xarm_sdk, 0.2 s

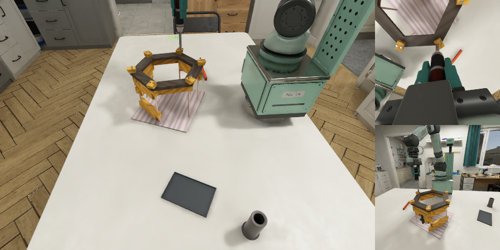R 372 -178 349, 0 1 -100, 70 -71 0, 30. Camera 395 648 584, -4 -70 -72, -100 7 -1
arm.set_servo_cartesian([371.6, -178.0, 348.8, -179.8, -0.3, 44.7])
arm.set_gripper_position(268)

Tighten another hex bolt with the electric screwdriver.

arm.set_servo_cartesian([371.6, -178.0, 344.8, -180.0, -0.4, 44.6])
arm.set_gripper_position(0)
